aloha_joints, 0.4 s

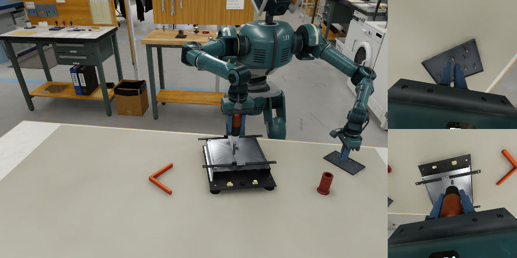R joints 101 40 -100 71 -81 90 30, 564 -280 263, -1 1 -100, 0 -100 -1, 34. L joints 63 38 -79 76 71 -78 118, 521 239 39, 0 -1 -100, -98 18 0, 8. Torso joints 412. Base. Camera 1438 -528 822, -84 9 -53, 11 99 -2
[1.094, 0.669, -1.386, 1.333, 1.240, -1.369, 2.055, 0.08, 1.760, 0.701, -1.751, 1.237, -1.406, 1.566, 0.521, 0.31, 0.412, 0.000, 0.000, 0.000]

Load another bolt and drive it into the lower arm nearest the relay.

[1.087, 0.668, -1.388, 1.328, 1.234, -1.361, 2.048, 0.08, 1.725, 0.795, -1.755, 1.152, -1.436, 1.551, 0.346, 0.00, 0.412, 0.000, 0.000, 0.000]
